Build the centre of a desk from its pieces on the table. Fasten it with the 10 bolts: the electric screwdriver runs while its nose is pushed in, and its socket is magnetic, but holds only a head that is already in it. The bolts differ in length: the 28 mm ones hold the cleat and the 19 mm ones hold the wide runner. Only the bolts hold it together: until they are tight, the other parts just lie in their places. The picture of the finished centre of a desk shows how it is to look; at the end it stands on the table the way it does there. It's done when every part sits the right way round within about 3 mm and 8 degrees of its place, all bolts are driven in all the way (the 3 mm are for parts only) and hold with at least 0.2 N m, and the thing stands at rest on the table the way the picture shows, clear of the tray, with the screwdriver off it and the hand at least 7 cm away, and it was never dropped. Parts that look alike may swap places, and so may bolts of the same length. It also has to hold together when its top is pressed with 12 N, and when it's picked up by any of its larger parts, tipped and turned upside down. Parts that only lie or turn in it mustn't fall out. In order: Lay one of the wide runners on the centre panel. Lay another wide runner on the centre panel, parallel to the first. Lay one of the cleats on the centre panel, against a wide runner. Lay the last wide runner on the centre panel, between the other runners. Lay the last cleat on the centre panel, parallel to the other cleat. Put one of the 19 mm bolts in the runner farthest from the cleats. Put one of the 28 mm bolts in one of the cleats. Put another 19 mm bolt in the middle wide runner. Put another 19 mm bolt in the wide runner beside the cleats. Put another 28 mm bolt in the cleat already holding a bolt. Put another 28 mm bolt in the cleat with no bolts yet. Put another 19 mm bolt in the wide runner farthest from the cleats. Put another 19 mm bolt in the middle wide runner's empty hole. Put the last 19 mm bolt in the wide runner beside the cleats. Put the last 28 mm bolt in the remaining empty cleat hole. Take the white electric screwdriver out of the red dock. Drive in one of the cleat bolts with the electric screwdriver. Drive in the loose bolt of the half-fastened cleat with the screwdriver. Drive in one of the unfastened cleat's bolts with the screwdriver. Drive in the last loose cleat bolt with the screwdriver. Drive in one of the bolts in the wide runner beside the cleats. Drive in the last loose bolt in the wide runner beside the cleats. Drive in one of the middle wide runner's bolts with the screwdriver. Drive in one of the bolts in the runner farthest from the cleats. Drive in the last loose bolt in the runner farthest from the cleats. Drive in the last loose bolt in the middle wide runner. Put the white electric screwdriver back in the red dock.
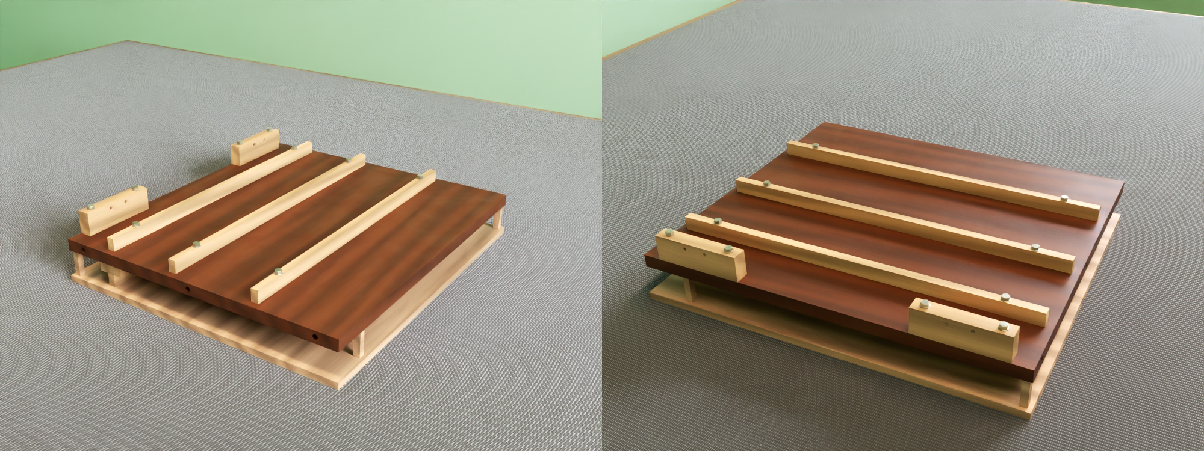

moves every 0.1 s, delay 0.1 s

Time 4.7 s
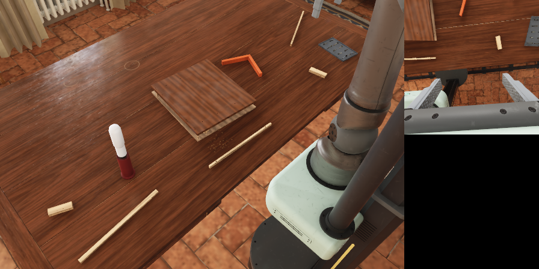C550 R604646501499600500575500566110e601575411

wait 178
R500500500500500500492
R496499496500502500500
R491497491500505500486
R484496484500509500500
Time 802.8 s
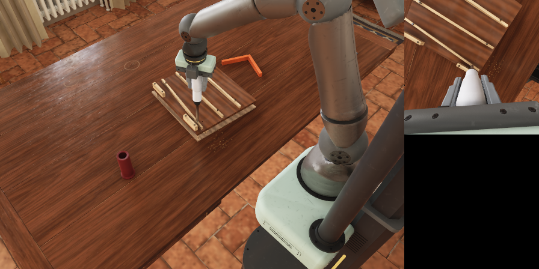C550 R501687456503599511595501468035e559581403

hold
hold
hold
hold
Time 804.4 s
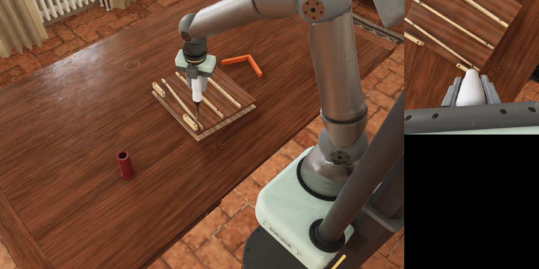C550 R501687457503599511595501468035e559581403

hold
hold
hold
hold
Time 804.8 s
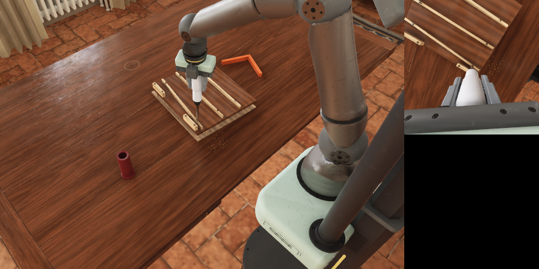C550 R501687457503599511595501468035e559581403

hold
R500503500
R500500500
R501498501
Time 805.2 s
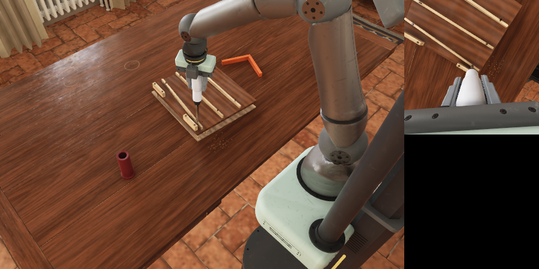C550 R501686457503599511595501468035e559581403

R501498501
hold
R500499500
hold
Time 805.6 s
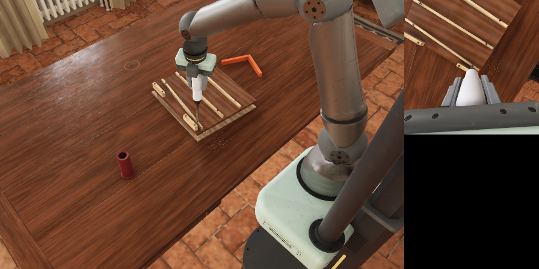C550 R501686457503599511595500467035e560581403

hold
hold
hold
hold
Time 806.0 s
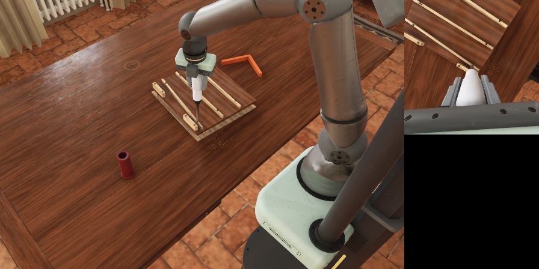C550 R501686457503599511595500467035e560581403

hold
R501499500
R502499501
R502499502
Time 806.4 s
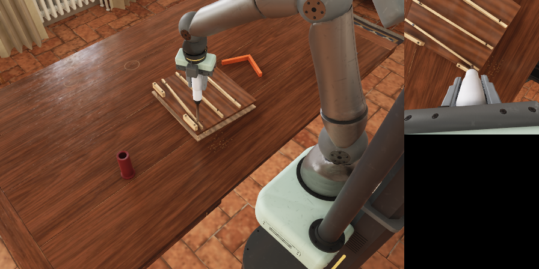C550 R501686457503599511595500468035e560581403

R502499502
R502499502
R502499502
R502499501
